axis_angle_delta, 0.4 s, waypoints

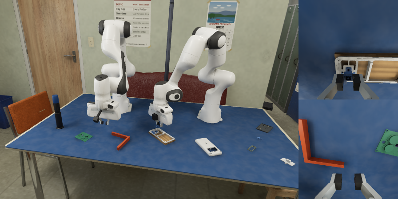R 499 -309 119, -1 0 -100, -6 -100 0, 21. L 338 3 61, 0 0 -100, 67 74 0, 16. Camera 1489 128 681, -92 -16 -36, -18 98 2

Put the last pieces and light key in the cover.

right position: 0.0 0.0 0.0
left position: -0.3 -0.7 -2.5; rotation: -0.28 -0.27 -0.92 1.0; gripper: 1.0
